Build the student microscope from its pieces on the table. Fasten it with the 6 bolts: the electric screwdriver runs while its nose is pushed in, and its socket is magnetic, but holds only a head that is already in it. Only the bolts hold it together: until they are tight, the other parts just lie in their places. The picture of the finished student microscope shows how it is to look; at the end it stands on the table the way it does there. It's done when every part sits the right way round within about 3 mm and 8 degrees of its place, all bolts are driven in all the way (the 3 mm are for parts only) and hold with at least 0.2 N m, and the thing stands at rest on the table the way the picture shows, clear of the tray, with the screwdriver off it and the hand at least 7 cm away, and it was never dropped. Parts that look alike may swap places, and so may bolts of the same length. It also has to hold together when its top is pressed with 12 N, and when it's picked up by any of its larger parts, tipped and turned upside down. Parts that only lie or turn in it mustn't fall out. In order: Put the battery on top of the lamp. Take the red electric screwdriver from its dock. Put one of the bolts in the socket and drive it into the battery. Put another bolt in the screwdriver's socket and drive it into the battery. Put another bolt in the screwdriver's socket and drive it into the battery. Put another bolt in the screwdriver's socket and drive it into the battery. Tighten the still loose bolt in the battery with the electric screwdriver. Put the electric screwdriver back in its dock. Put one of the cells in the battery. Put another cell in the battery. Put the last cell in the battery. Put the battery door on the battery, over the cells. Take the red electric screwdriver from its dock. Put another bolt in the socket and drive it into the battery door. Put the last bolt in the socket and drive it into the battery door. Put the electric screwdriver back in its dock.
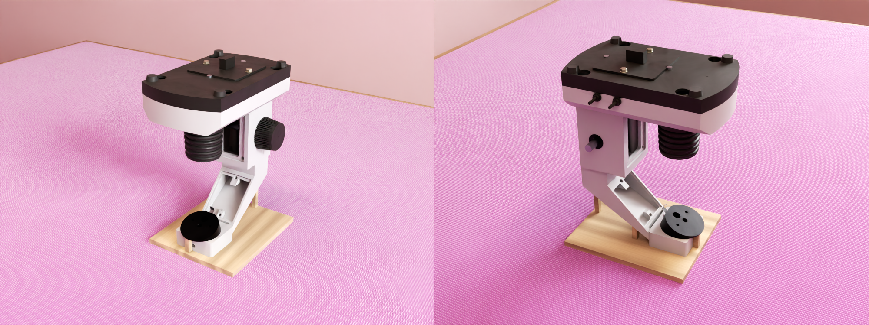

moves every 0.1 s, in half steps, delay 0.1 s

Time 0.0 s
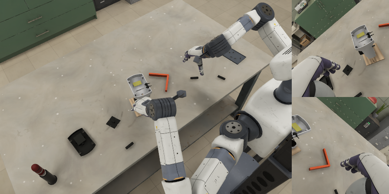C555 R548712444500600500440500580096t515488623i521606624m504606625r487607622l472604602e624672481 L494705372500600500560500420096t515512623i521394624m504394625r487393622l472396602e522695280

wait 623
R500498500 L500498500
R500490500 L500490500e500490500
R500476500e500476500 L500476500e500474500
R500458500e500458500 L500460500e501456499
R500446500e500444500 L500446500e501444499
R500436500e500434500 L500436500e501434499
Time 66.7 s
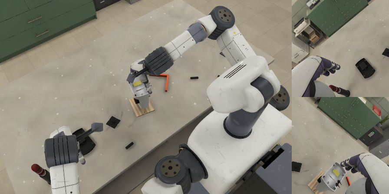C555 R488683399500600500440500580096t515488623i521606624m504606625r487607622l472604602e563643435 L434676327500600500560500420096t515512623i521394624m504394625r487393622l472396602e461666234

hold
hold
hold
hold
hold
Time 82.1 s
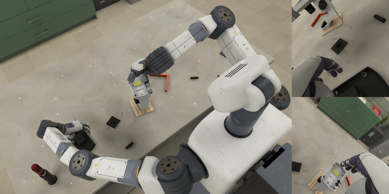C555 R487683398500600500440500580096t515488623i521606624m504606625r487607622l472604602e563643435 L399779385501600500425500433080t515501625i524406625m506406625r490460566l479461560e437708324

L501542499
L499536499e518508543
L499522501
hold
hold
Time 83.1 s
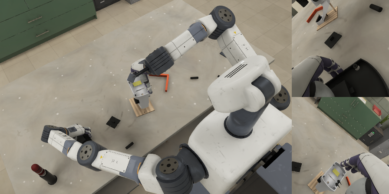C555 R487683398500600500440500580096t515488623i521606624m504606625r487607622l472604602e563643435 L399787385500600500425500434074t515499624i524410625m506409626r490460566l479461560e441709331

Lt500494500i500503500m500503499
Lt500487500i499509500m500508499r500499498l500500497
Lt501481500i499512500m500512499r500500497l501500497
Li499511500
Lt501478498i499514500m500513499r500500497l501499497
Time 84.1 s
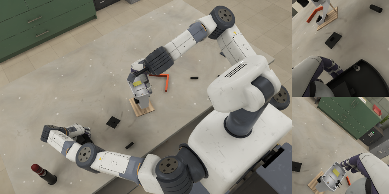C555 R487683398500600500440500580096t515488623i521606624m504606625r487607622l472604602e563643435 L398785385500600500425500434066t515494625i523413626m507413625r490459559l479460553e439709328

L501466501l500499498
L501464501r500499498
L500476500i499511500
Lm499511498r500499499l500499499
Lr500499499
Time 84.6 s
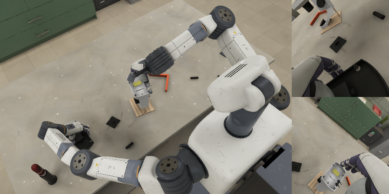C555 R487683398500600500440500580096t515488623i521606624m504606625r487607622l472604602e563643435 L399779385500600501425500433066t515494625i524413625m507413625r490458557l478459551e437707322

hold
Lr500499499
Lt502477498
hold
hold
Lt501477498
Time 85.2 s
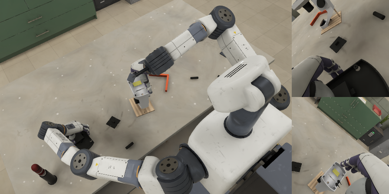C555 R487683398500600500440500580096t515488623i521606624m504606625r487607622l472604602e563643435 L399779385500600501425500434066t515494625i524413625m506413625r490457556l478458551e437707322

hold
hold
hold
hold
hold
hold
hold
hold
hold
hold
hold
Lt500477498
hold
hold
Lt501477498
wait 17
Lt502477498
hold
hold
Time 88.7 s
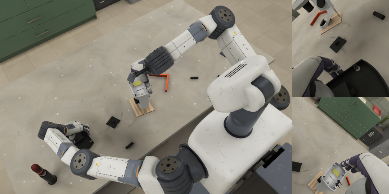C555 R487683398500600500440500580096t515488623i521606624m504606625r487607622l472604602e563643435 L399779385500600501425500434066t515494625i524413625m506413625r490457556l478458551e437707322

hold
Lt501477498
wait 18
Lt500477498
hold
hold
Lt501477498
hold
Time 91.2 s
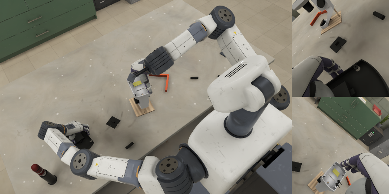C555 R487683398500600500440500580096t515488623i521606624m504606625r487607622l472604602e563643435 L399779385500600501425500434066t515494625i524413625m506413625r490457556l478458551e437707322

hold
hold
hold
hold
hold
hold
hold
Lt502477498
hold
hold
hold
hold
hold
hold
Lt501477498
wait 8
Ri501500500r500492501l500499501
Ri502500500m501500500r500462496l502480507
Rm502500500r502437471l505448498
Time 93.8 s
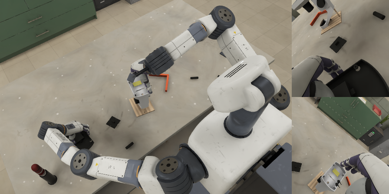C555 R487683398500600500440500580096t515488623i522605624m504606625r487594623l472600605e563643435 L399779385500600501425500434066t515494625i524413625m506413625r490457556l478458551e437707322

Ri502500500r502446450l507437471
Rr502473451l505458452
Rr501495472
Rl500500482
hold
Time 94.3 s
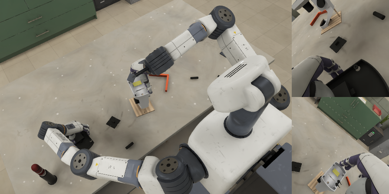C555 R487683398500600500440500580096t515488623i524605624m506606625r490540567l478539562e563643435 L399779385500600501425500434066t515494625i524413625m506413625r490457556l478458551e437707322

Rr500500499l501500498
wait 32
R500500500499502499500 L500496500499500499500
R501500501493506496500e504490496 L503484503497496494500
R500500503484514494500e508480494 L506470508495488490500
R502500507471524490500e515470492 L514450515492474479500
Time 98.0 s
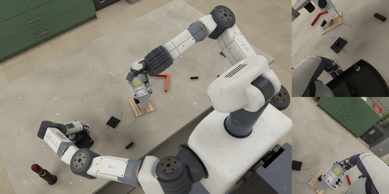C555 R487683399502600495443505582096t515488623i524605624m506606625r490540566l479539560e564641435 L399776385503600499427502431066t515494625i524413625m506413625r490457556l478458551e436707322

R503500508463532488500 L524432521489464471500
R511502512457538485500e507504507 L538420532487456464500e486478471
R514506515454540483500 L550412540488456462500
R518506516452540481500e518506513 L562414548492458464500
R522508517452542481500t500501500i500498501 L568416550495462466500
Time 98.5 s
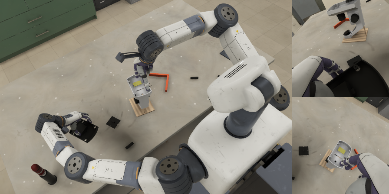C555 R490684400507591460472541587096t515488623i524605624m506606625r490540566l479539560e566642436 L410758393531595496455510411066t515494625i524413625m506413625r490457556l478458551e433702315

R526508518454542483500t500505501i500496501m500497500r500500499l500501499 L569424552500466470500
R529514521454542483500t500511503i499492502m500494501r500500497l500500498 L569424552501468472500
R532516524454540483500t500520504i499488502m500488501l501500497e536538532 L572428554503470473500e496494469
R535518524454540483500t500518503i499489501m500489500r500500497l501500497 L577430555504472474500
R537520525455542481500t501522502i500487501m500488500r500500497 L582434555507474474500
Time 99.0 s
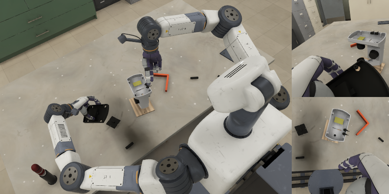C555 R497686403498568427508573568073t515506627i523593627m506595626r490540563l479539557e574649443 L428739406551585507483518403066t515494625i524413625m506413625r490457556l478458551e432701307

R540522525455542481500t501514500i500491500r500500497l501500497 L585438555509476475500
R540524528454542483500t501516498i500491499m500491499r500500497l500500498 L584440554509478475500e500498492
R540528530454542483500t500506498i500495499m500495499r500500497l500500498 L582440552511480475500
R539532535454542483500t500511496i500493499m500492498r500501497l500500498 L585444552513482474500
R537534536454542483500t499489498i501500499m501496500r500500504l500500503 L589450553514482472500
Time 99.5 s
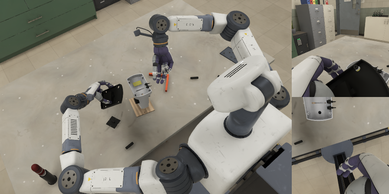C555 R505691409477538411538588528042t516525625i523580626m506583625r490540559l479539554e588662451 L448725420565572524505527404066t515494625i524413625m506413625r490457556l478458551e432702305

R536536538455542484500t499480499i501509499m501505500r500500505 L591452555517484472500e505514515
R533540541455542484500t499487500i501502500m500500501 L591454555518486471500
R528544544455544484500t500492500i500503500m500502500r500500502l500500502 L591456555524490468500
R521548546455544484500t500503500i500495500m500495500r500501503l500500502 L591462555528492463500m500510499
R514552547455544484500t500506500i500499500m500499500r500501502e555548499 L579474547532498459500
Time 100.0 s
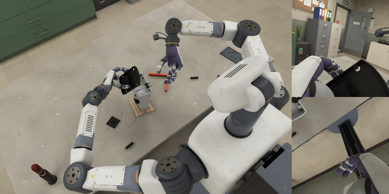C555 R511699419448510415551583478057t515511624i524583626m506583625r490540565l479539558e605677453 L471713434577548541523539411066t515494625i524413625m506413625r490457556l478458551e435709311

R505556548455544484500t501514499i500495500m500495500r500501499l501500500 L563486538533504457500
R493562553455544484500t502525496i499490499m500490498r500500497l501500498 L535496524529506464500t501477498
R482564553455544487500t503536489i498481497m499482495 L516500512523506475500
R466566553457544491500t503534488i498480496m499481495r500500497l501500497 L503502503513504485500
R454560545463540493500t498483504i501503501m500503503r500500502l500500502
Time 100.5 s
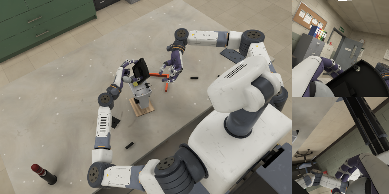C555 R508713433421490440543561433001t518548616i522564623m506565621r490540563l479539557e612689452 L480710439588518545531549419066t515494625i524413625m507413625r490457556l478458551e449730318

R451544531473530497500m501510504l500500502
R457524515484518499500r500500502 L500500500
R473510503r500500502l500500501 Li499511500
Rt500497500l500500501
hold
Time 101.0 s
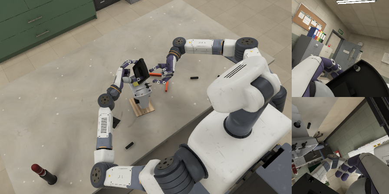C555 R499719437413484454533550420040t515520625i524574625m507575625r491540566l479539559e608696451 L480710439588517545532549419066t515494625i524413626m507413625r490457556l478458551e449731319

R501500501499500499500 Lt502477498
hold
R500500500
hold
hold
hold
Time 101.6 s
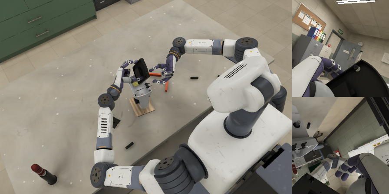C555 R499719437413484454533550420040t515520625i524574625m507575625r491540566l479539559e608696451 L480710439588517545532549419066t515494625i524413626m507413625r490457556l478458551e449731319

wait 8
Lt503477498
hold
hold
hold
Lt501477498i499512499
hold
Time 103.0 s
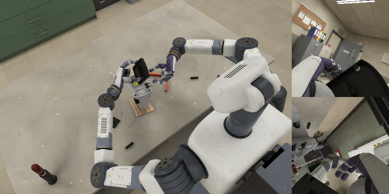C555 R499719437413484454533550420040t515520625i524574625m507575625r491540566l479539559e608696451 L480710439588517545532549419066t516494625i524413626m507413625r490457556l478458551e449731319

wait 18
Lt501477498
hold
hold
Li499511500
hold
hold
hold
hold
hold
hold
hold
hold
hold
hold
hold
hold
hold
hold
hold
hold
R499500499
R488498495
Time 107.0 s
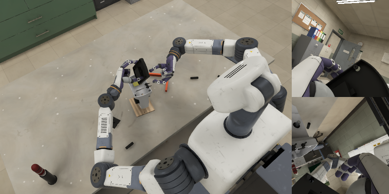C555 R499719437413484454533550420040t515520625i524574625m507575625r491540566l479539559e608696451 L480710439588517545532549419066t515493625i523413625m506413625r490457556l478458551e449731319

R475496489
R465494485500502500500
R461494481
R465494482e475496501
R469494483 Le496492499
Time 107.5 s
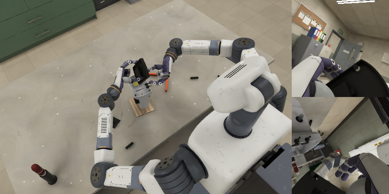C555 R493718434412484455532550420040t515520625i524574625m507575625r491540566l479539559e602696451 L480710439588517545532549419066t515493625i523413625m506413625r490457556l478458551e449731319

R475496489
R478496488
R488498492
hold
R500498500
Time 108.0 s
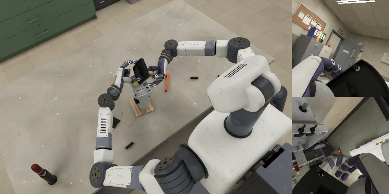C555 R488717432412484455532550419040t515520625i524574625m507575625r491540566l479539559e599695451 L480710439588517545532549419066t515493625i523413625m506413625r490457556l478458551e449730319

Rt500506500i500495500m500495500
hold
Rt500506500i500494500
Rt500505500i500495500m500495500
Rt500503500
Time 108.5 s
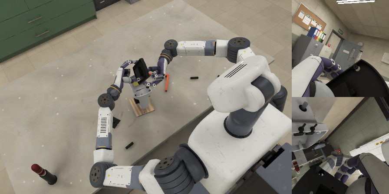C555 R488717432412484455532550419027t515526625i524568626m507569625r491540566l479539559e599695451 L480710439588517545532549419066t515493625i523413625m506413625r490457556l478458551e449730319

Rt500505499m500498500r500500499
Rt501512496i499494498m499496498r500500497l500500498
Rt502519494i499490497m499493497
Rt502520494i498490497m499492497r500500497l501500497
Ri498489497m500492497r500500497
Rl501501497
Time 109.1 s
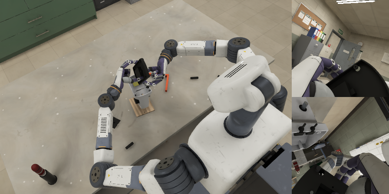C555 R487717432412484455532550419021t515530624i523566625m506566624r491540563l479539557e599695451 L480710439588517545532549419066t515494625i523413625m506413625r490457556l478458551e449730319

Ri499489497r499500497
Rr499500497l500500498
Rt502520494l500500498
Rr500501497l500500498
Rl500501498 Li500511500
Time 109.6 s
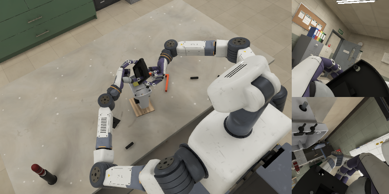C555 R487717432412484455532550419021t515529624i524565625m506566624r490540559l479540553e599695451 L480710439588517545532549419066t515494625i523413625m506413625r490457556l478458551e449730318

hold
Rr500501499l500501499
Rr500501499l500501499 Lm499511498
hold
Rr500501499 Lt501481499i499510500m499509499
Rr499502499 Lt500492500i500504500m500504500
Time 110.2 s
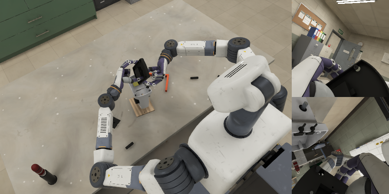C555 R488717432412484455532550419021t515530624i524565625m506566624r490543556l478541551e599695451 L480710439588517545532549419067t515495625i524413626m506413625r490457556l478458551e449730318

Lt500501500i500499500m501499500
Lt500502500i500497500m501497500
Lt500502500i500497500m500497500
hold
Lt500503500i500496500m500496500r500500501
Rt501519494m500492498 Lt500503500m500496500r500503503l500501501
Li500497500r500502506l501502505
Lr500501504l501503505
